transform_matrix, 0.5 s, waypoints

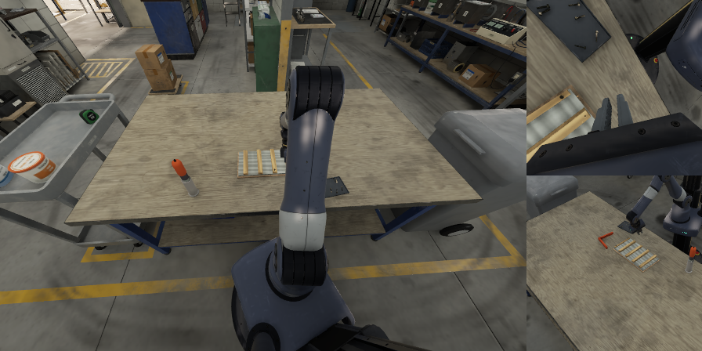R 390 -196 79, -42 6 -91, -72 59 37, 13. Base. Camera 9 122 688, 55 -25 -80, -42 -91 0
matrix: -0.555 -0.719 -0.419 0.390 -0.807 0.587 0.061 -0.196 0.203 0.372 -0.906 0.079; gripper: 0.013
base: 0.000 0.000 0.000

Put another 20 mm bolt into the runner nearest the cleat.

matrix: -0.713 -0.699 -0.057 0.327 -0.617 0.587 0.523 -0.240 -0.333 0.408 -0.850 0.076; gripper: 0.016
